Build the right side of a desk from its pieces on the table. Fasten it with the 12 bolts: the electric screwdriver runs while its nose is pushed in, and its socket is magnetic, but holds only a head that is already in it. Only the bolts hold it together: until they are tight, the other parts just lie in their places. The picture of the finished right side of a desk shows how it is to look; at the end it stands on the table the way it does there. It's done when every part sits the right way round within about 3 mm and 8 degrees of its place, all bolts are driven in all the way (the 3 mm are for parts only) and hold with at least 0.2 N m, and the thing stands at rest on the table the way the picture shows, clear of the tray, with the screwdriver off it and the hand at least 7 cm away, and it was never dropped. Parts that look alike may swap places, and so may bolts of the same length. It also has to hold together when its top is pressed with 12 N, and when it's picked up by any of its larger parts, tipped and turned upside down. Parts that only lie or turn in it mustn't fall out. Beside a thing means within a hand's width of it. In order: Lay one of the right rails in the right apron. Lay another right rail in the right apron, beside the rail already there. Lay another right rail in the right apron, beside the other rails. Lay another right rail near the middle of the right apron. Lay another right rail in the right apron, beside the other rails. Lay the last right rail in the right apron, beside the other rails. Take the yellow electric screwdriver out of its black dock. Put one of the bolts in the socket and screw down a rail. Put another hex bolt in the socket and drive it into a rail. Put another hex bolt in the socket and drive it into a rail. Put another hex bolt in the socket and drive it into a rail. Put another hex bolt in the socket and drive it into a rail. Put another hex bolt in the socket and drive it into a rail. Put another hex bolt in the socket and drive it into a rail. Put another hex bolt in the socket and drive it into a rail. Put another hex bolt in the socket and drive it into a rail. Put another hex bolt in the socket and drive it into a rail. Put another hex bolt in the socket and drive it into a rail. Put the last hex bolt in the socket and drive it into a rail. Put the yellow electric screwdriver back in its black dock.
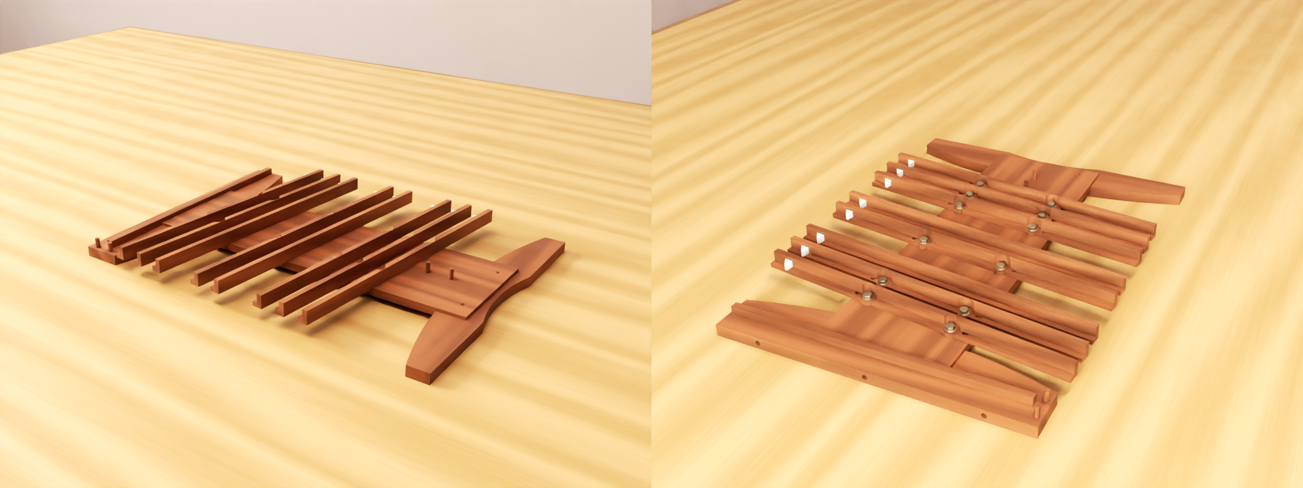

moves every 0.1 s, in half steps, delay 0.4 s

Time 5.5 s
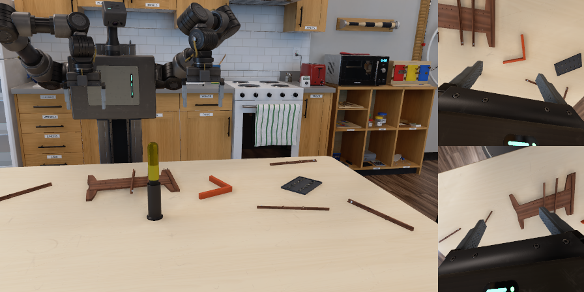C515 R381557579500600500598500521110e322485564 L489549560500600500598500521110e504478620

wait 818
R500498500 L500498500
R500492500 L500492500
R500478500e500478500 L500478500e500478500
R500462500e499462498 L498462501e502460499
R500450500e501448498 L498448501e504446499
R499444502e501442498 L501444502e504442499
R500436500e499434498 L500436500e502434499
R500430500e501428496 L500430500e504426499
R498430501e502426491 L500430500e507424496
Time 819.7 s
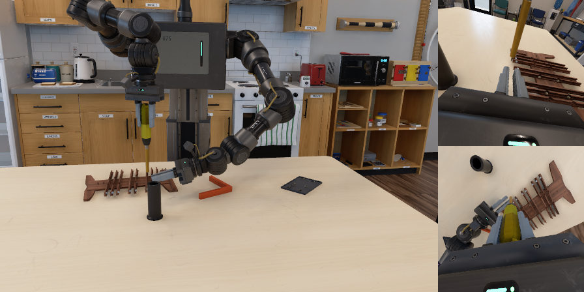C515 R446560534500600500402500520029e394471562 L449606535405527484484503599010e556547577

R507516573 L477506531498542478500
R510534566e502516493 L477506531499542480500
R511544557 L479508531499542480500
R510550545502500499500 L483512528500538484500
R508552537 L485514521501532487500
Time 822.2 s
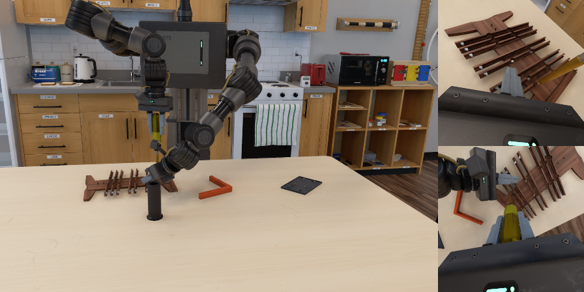C515 R449575562501600501402500520029e393480559 L438615550429558541550500587000e523531564

hold
hold
hold
hold
hold
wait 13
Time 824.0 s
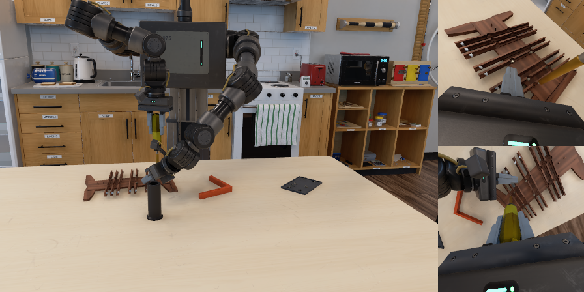C515 R449575562501600501402500520029e393480559 L438615550429558541550500587000e523531564

hold
hold
hold
hold
hold
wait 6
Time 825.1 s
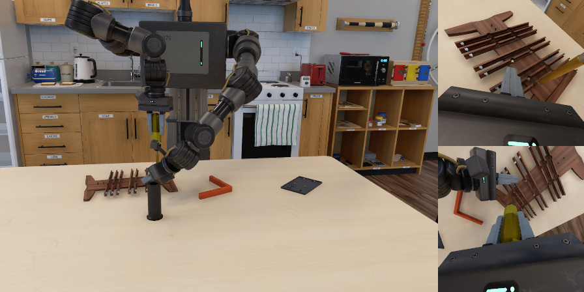C515 R449575562501600501402500520029e393480559 L438615550429558541550500587000e523531564

R500500500
R499504498
R499508498
R498508499
R498508501
R498508501
R501506502
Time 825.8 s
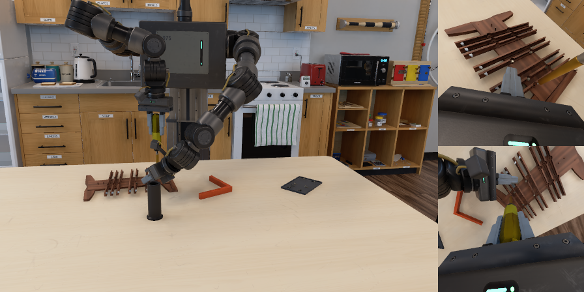C515 R449576562501600501402500520029e393481559 L438615550429558541550500587000e523531564

R501504502
R501504502
R501504502
R502502501
hold
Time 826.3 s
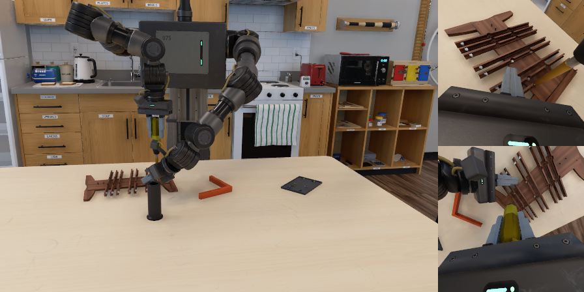C515 R448578562501600501402500520029e393483559 L438615550429558541550500587000e523531564

hold
hold
R501498502
R498498501
hold
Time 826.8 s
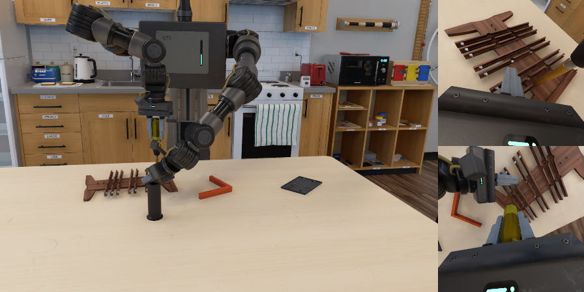C515 R448579562500600501402500520029e393483559 L438615550429558541550500587000e523531564

R500500500
hold
R500502500
hold
R498502501
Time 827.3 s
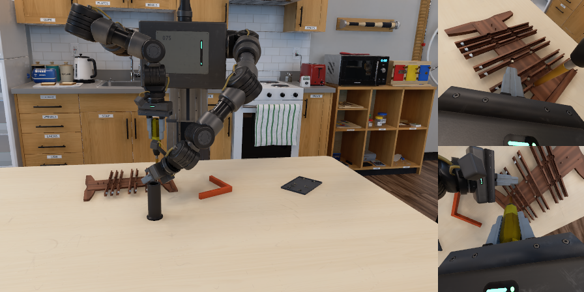C515 R448579562501600501402501520029e393484559 L438615550429558541550500587000e523531564

R498502501
R501504502
R501504502
R500504500
R500506500
